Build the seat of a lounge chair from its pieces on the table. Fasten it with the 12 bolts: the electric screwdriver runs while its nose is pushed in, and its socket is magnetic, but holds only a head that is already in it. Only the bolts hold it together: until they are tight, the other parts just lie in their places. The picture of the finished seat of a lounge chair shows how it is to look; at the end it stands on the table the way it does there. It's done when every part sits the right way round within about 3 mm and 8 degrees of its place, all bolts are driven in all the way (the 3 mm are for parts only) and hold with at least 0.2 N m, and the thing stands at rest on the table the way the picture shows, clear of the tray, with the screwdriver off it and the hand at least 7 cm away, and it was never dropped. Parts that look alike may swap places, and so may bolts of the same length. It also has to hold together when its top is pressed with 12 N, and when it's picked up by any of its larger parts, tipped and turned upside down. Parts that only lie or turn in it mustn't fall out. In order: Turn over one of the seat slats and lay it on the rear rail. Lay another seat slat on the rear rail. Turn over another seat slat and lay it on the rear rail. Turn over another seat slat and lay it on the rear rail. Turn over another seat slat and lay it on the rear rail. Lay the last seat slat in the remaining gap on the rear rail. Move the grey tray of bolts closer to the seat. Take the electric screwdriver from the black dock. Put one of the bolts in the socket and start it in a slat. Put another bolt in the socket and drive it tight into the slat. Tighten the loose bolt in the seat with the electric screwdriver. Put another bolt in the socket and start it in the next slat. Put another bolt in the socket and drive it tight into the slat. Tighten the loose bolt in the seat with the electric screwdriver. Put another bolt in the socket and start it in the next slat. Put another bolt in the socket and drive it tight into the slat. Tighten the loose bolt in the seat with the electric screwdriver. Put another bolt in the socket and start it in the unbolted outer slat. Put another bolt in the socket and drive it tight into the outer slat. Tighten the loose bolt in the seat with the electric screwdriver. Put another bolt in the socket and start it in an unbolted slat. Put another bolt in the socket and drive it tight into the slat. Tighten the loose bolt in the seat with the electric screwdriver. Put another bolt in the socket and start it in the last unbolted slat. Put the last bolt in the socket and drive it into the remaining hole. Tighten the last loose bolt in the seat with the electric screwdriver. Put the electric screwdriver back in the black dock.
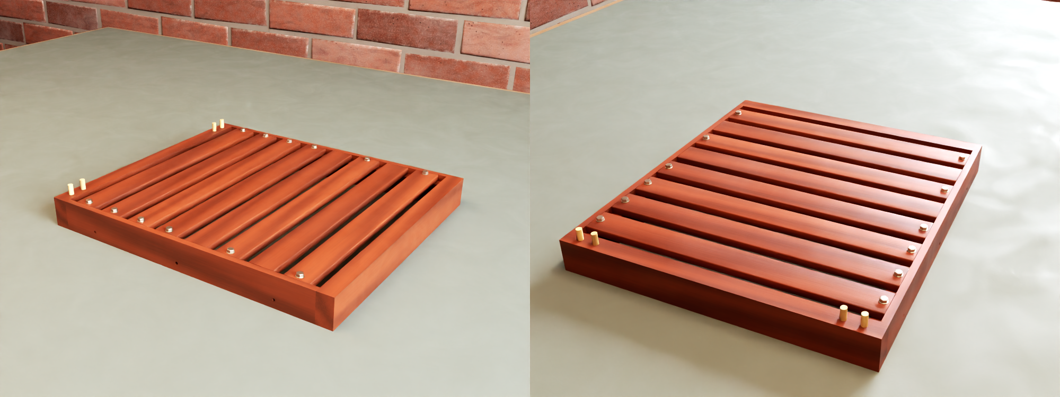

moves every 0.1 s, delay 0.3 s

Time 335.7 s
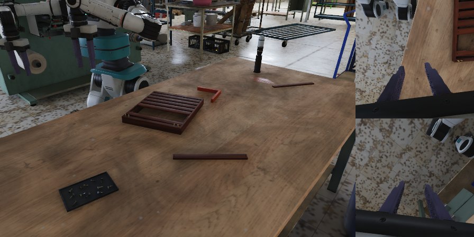C528 R307611576501600503597500477051e272543641 L403589531501600499595499468052e473548527

R506500490500497501500 L511500499500498501500 B500500466
R505500490500497501500 L511500498500497500500 B500500473
R505500490500497500500 L511500498500497499500 B500500480
R506500489500497500500 L512500499500497500500 B500500487
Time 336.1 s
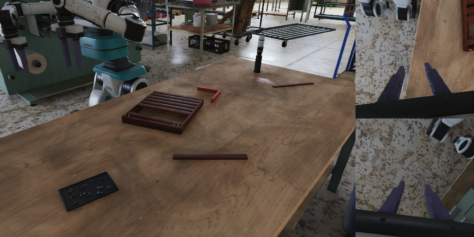C528 R301611587501600504594500466051e274544655 L391589532501600499591499458052e460547519

R506500489500497500500 L513500499500497500500 B500500494
R506500489500497500500 L512500498500497500500
R505500491500497500500 L509500498
R503500494 L506500499501498500500
